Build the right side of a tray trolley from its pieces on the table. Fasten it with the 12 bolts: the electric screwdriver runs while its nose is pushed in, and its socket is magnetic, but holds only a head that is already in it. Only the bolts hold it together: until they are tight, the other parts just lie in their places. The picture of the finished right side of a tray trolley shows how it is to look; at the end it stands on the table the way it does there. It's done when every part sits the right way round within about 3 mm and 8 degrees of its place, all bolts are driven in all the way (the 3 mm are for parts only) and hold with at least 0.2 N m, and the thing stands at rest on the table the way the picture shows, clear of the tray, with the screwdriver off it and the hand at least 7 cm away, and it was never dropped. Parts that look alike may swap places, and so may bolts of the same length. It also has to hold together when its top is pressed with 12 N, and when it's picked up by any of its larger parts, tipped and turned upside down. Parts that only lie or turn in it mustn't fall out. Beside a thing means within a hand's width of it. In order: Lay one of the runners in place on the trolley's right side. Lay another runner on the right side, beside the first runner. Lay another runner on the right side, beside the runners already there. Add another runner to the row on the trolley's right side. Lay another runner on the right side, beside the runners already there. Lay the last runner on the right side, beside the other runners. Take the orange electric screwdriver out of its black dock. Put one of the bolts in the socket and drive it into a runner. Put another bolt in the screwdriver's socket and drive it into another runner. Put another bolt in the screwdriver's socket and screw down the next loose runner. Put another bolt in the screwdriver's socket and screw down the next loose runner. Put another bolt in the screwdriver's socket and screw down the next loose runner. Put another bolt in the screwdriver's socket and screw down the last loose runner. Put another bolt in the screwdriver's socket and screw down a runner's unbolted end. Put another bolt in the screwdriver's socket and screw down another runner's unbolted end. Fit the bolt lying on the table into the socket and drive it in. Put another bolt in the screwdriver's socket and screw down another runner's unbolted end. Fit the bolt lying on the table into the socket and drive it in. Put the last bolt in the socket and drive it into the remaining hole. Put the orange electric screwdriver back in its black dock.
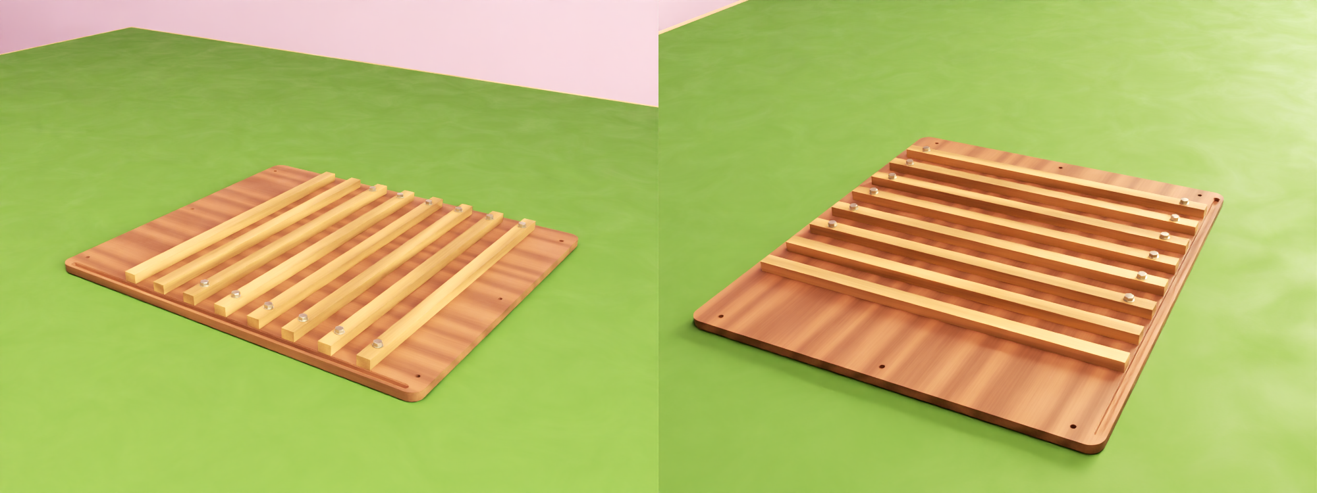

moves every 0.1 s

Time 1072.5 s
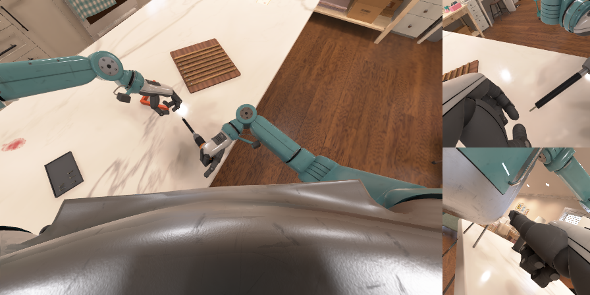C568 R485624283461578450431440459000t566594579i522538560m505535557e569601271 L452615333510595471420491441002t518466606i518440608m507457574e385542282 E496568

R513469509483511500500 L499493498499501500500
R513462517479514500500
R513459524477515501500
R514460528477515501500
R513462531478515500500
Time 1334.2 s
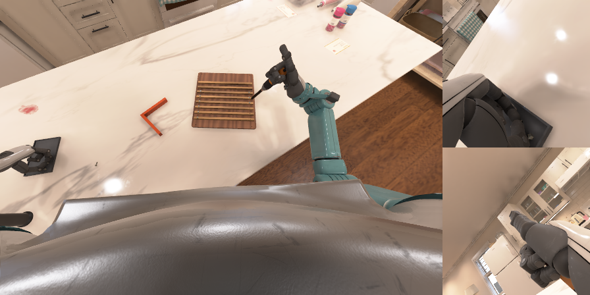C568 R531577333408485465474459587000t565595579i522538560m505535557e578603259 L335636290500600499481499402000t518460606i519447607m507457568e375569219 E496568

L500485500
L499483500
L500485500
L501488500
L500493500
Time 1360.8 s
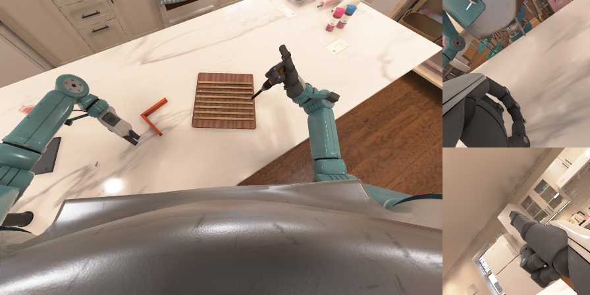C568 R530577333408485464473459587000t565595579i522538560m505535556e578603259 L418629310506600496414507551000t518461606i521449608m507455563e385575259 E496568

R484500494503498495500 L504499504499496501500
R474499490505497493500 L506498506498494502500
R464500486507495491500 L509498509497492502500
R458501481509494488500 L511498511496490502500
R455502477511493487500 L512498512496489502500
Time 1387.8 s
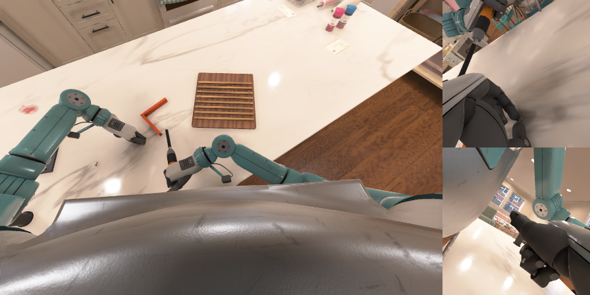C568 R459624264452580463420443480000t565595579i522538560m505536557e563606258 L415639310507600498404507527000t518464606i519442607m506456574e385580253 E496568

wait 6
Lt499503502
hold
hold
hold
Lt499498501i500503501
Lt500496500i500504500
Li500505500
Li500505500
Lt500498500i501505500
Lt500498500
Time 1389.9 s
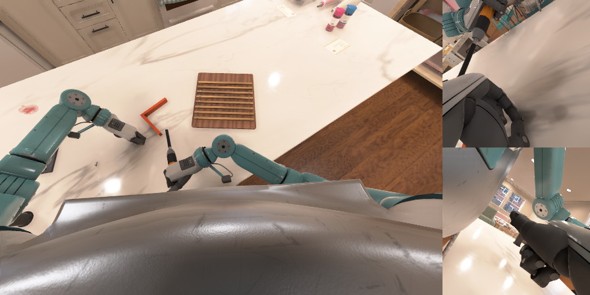C568 R460622265452580463420443481000t565595579i522538560m505536557e564605258 L417638311507600498404507528000t518460605i520447607m506456571e386578255 E496568

L499500499t500498500i500502499m500500497
L499497499m500500497
L500493500m500500497
L500489500i500503499
L500485500t500497499
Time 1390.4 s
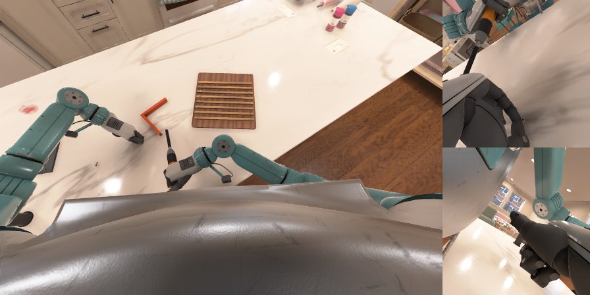C568 R460622265452580463420443481000t565595579i522538560m505536557e564605258 L417635311506600498404507528000t518460606i519448607m506456567e385578254 E496568

L500483500i501504498m500500499
L501485501t501495498i501505498m500499498
L500490501i501505497
L500495500m500499497
hold
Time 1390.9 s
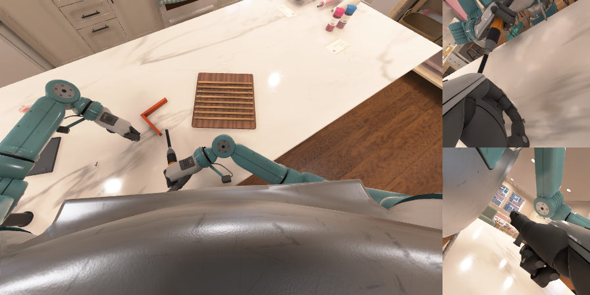C568 R460622265452580463420443481000t565595579i522538560m505536557e564605258 L417629311506600498404507528000t518460606i519448608m506455565e383576254 E496568

hold
hold
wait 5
L502500502499499500500
L504499504499497501500e500498504
L507498506498495501500
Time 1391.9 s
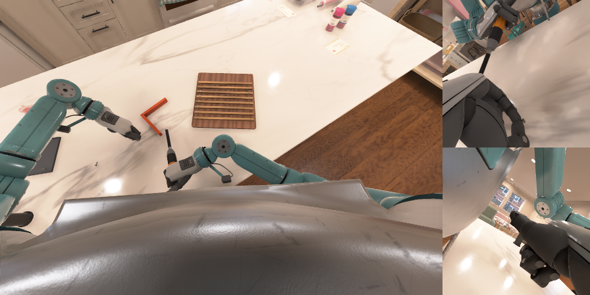C568 R460622265452580463420443481000t565595579i522538560m505536557e564605258 L418629312506600497404507526000t518460606i519448608m506455563e384575255 E496568

L510498509497494501500
L514498512495493502500
L515497514495491502500
L516497514495490502500
L516497515494490502500
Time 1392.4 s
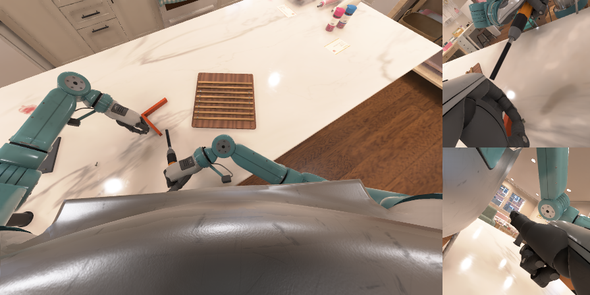C568 R460622265452580463420443481000t565595579i522538560m505536557e564605258 L425627318504599490401505511000t518460606i519448608m506455563e388577261 E496568

L515497515494490501500
L516497515495490501500
L516497515495490501500
L516496515494490501500
L516497515494490501500
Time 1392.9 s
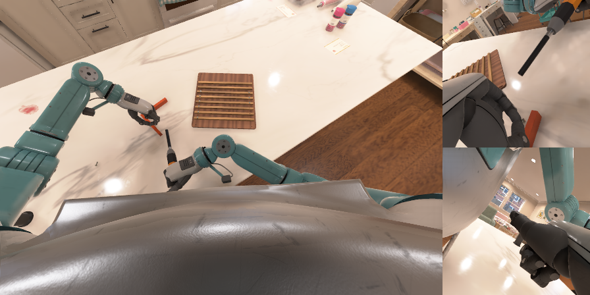C568 R460622265452580463420443480000t565595579i522538560m505536557e564605258 L433626325504598480400503494000t518460606i519448608m506455563e394578269 E496568

L516497515495491500500
L516497515495491500500
L515497514495491500500
L513497512495492500500
L511498510496493500500
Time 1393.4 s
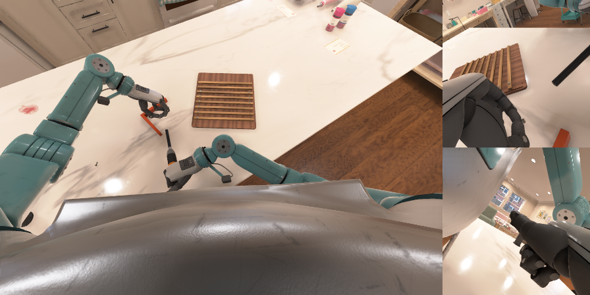C568 R460622265452580463420443480000t565595579i522538560m505536557e564605258 L441624332508595471403501477000t518460606i519448608m506455563e401578275 E496568

L508499507497495500500
L504499504499497500500
hold
L500500500
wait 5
L500500500499500500500
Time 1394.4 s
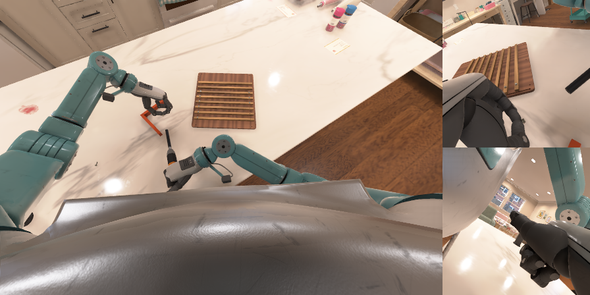C568 R460622265452580463420443481000t565595579i522538560m505536557e564605258 L444623335510594468404500470000t518460606i519448608m506455563e402578277 E496568

hold
hold
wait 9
R500500501
R498501504502500499500
R496503510504500497500
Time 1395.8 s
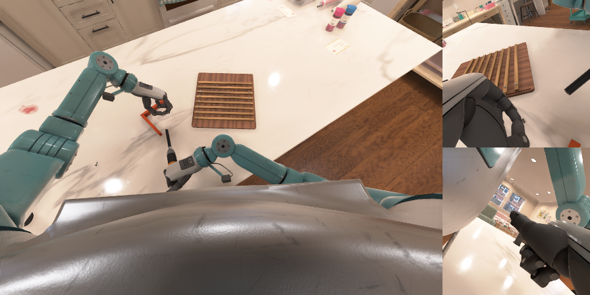C568 R460623266453580464420444480000t565595579i522538560m505536557e564605258 L444623335510594468404500470000t518460606i519448608m506455563e403577277 E496568

R493507516506501494500
R491509521507502492500
R491509523506502492500
R492507522506501494500
R493505518504501496500
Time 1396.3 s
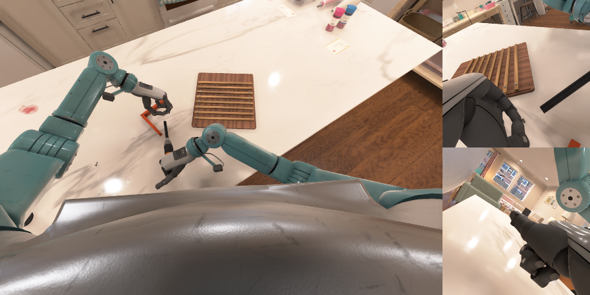C568 R456628277462589473413456477000t565595579i522538559m505536557e557602266 L444623335510594468404500470000t518460606i519448608m506455563e403577277 E496568

R495503513503501498500
R498502509
R499500506501500500500
hold
hold
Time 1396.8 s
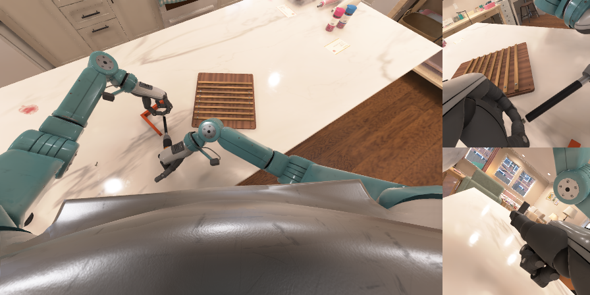C568 R455629281464590475412458477000t565595579i522538559m505536557e555601269 L444623335510594468404500470000t518460606i519448608m506455563e403577277 E496568

hold
hold
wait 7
Lt502495497
hold
hold
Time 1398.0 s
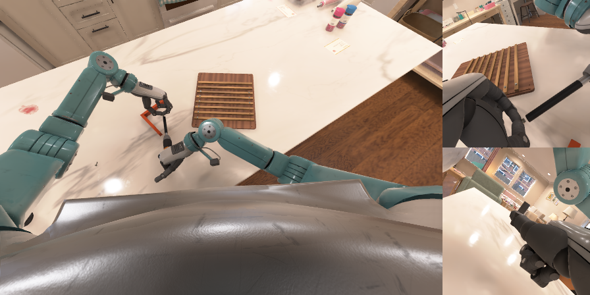C568 R455629281464590475412458477000t565595579i522538559m505536557e555601269 L444623335510594468404500470000t518460606i519448608m506455563e403577277 E496568

hold
hold
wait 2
Lt500495498
hold
hold
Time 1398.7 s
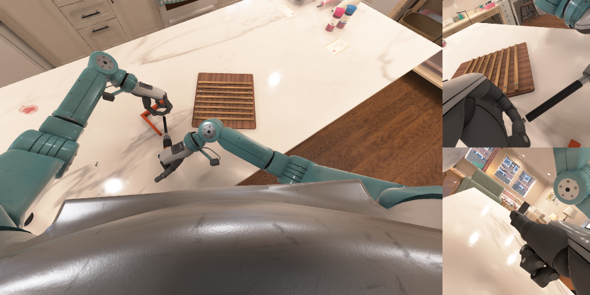C568 R455629281464590475412458477000t565595579i522538559m505536557e555601269 L444623335510594468404500470000t519460606i519448608m506455563e403577277 E496568

hold
L501502499500499500500
L502503498
L501502498499499500500
hold
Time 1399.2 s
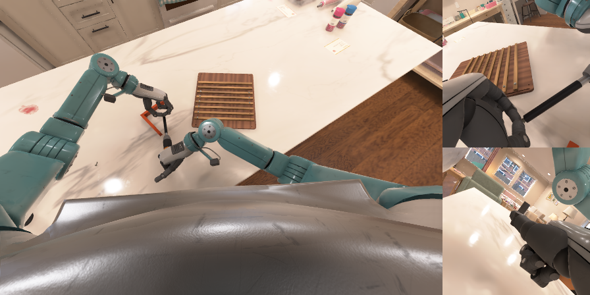C568 R455629281464590475412458477000t565595579i522538559m505536557e555601269 L445624334511594467405500469000t519460606i519448608m506455563e403578277 E496568

L501500499
L501499499
hold
L499498500501500499500
hold
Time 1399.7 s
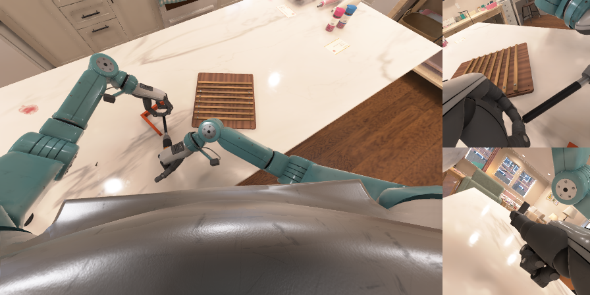C568 R455629281464590475412458477000t565595579i522538559m505536557e555601269 L445624334511594468405501469000t519460606i519448608m506455563e402578276 E496568

L499500499500500498500
L500501499500500498500
L501502500i501506496
L501502500500500501500
L502502500499500503500
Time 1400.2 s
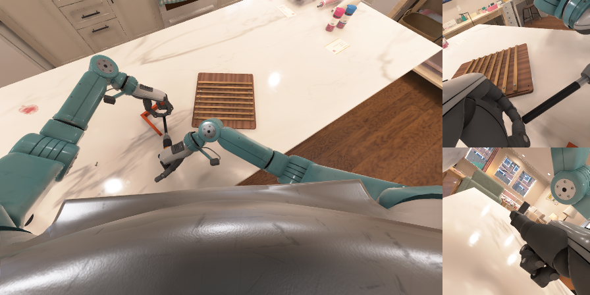C568 R455629281464590475412458477000t565595579i522538559m505536557e555601269 L445624334512594467405501469000t519460606i519448608m506455563e402579276 E496568

L502501500499500504500
L502501500499501504500
L500500500499501504500
L499498500
L498498500502499495500
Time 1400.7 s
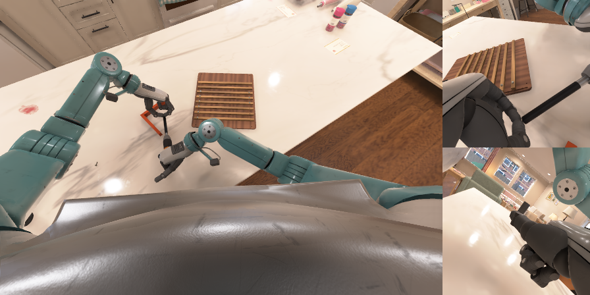C568 R455629281464590475412458477000t565595579i522538559m505536557e555601269 L445624334506594466405495470000t519460606i519448608m506455563e403578277 E496568

L498498500503498490500
L498500500502498493500
hold
L500500500500500499500
hold
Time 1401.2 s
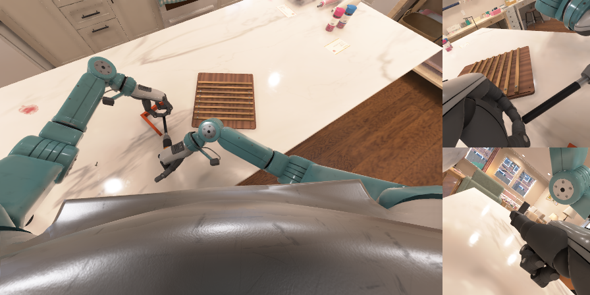C568 R455629281464590475412458477000t565595579i522538559m505536557e555601269 L445624334516594469405506468000t519460606i519448608m506455563e402579275 E496568

hold
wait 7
Lt500496498i501505497
Lt500499499i500502499
Lt500501500i500499500
hold
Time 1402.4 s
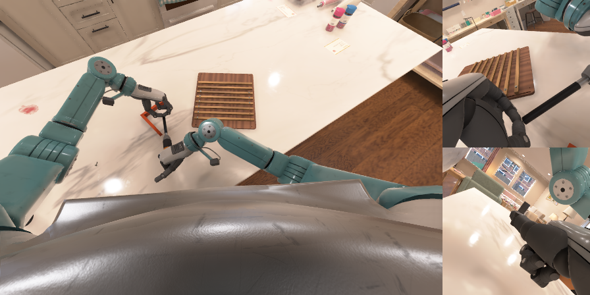C568 R455629281464590475412458477000t565595579i522538559m505536557e555601269 L445624334516594469405506468000t519461606i519448608m506455563e402579275 E496568

Lt500502500i500498500
Lt500503500i500497500
Lt500505500i499493500m500500502
Lt500503500m500501505
Lt499502500i499496500m500500506
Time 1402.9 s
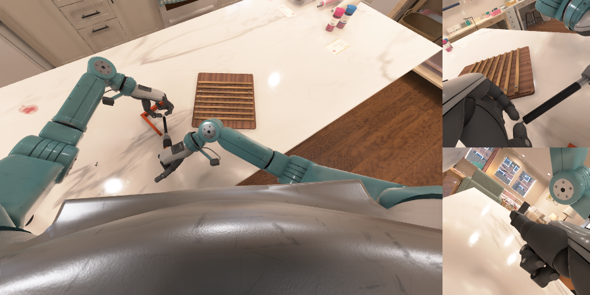C568 R455629281464590475412458477000t565595579i522538559m505536557e555601269 L445624334516594469405506468002t518465606i518441608m506456566e402579275 E496568

Lm500501504
Lm500500502
Lm500500502
Lm500500502
Lm500500502
Lm500500502
Lm500500502
Lm500500502
Lm500500502
Lm500500502
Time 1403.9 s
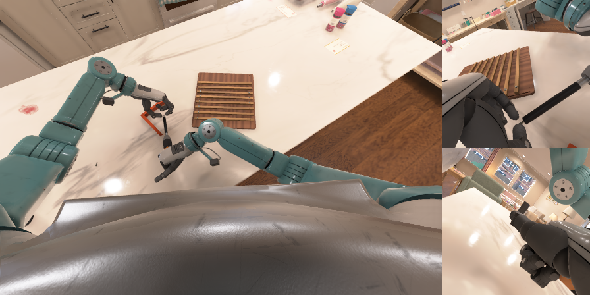C568 R455629281464590475412458477000t565595579i522538559m505536557e555601269 L445624334516594469405506468002t518466606i518440608m506456574e402579275 E496568

hold
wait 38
R500499498
R501499496
R503499492
R504498488
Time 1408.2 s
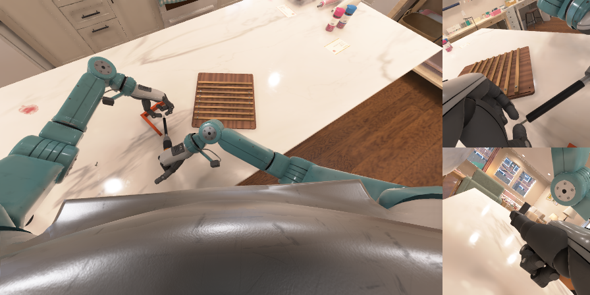C568 R455629279464590475412458477000t565595579i522538559m505536557e556601268 L445624334516594469405506468002t518466606i518440608m506456574e402579275 E496568

R506493487498501501500 L499500499
R510488488495503502500 L497500497
R514480494490506503500 L490501493502501501500
R518471501485509504500 L482501488503501502500
R521464510481512505500 L472501481504501502500
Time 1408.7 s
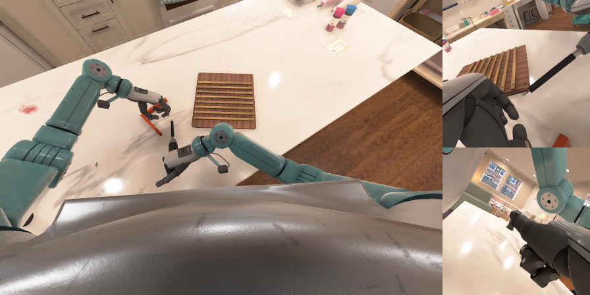C568 R461620275457584465413452491000t565595579i522538559m505536557e563603263 L440624331514595471405505469002t518466606i518440608m506456574e398579271 E496568

R523461517479513506500e525499497 L464501475505501502500
R525460523478514506500 L459502471506502503500
R526461526478513506500 L457502471506502503500
R526464529479513506500 L456502470506502503500e471485463
R526467531480513506500 L456502470506502503500
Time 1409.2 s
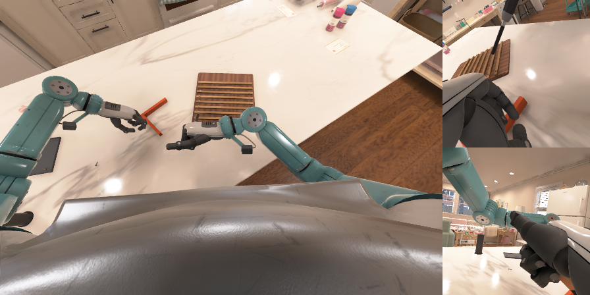C568 R474598287438560449422448534000t565595579i522538559m505536557e575603261 L418625317509598482404503472002t518466606i518440608m506456574e383575252 E496568

R527470534480512506500 L457501470506502503500
R528472536480512506500 L457501471506501503500
R530476538481512505500 L456501471506501503500
R531479539482511505500 L456502471506502503500
R531481541482511505500 L461502474506502503500
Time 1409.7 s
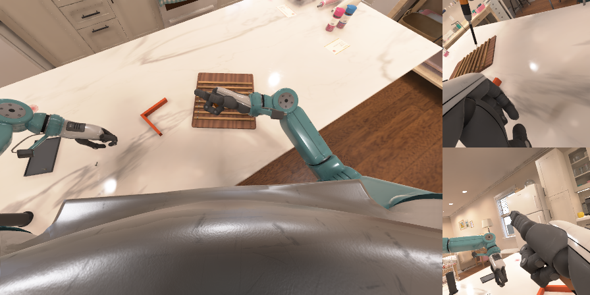C568 R488584304423535447437458565000t565595579i522538559m505535557e583601261 L397626303504600492403502475002t518466606i518440608m506456574e372563234 E496568

R532484542482511505500 L467502478505501503500
R534487541483511505500 L475501483504501502500
R534489541483511504500 L484501488
R533492541484510504500 L491500494
R533494540485510504500 L497500498500500501500
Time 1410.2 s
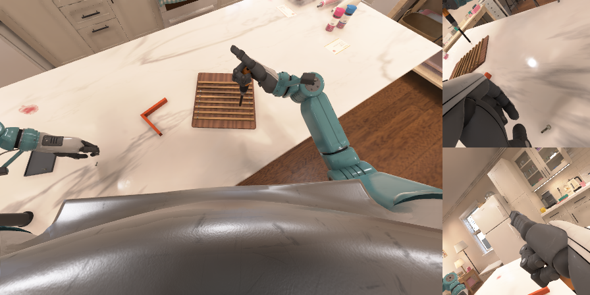C568 R505576329410508457456480588000t565595579i522538559m505535557e587598265 L381628292501600500403500476002t518466606i518440608m506456574e368557225 E496568

R530497535487509503500
R525501528489507503500
R517505520492505502500
R509507512496503501500
R504506505
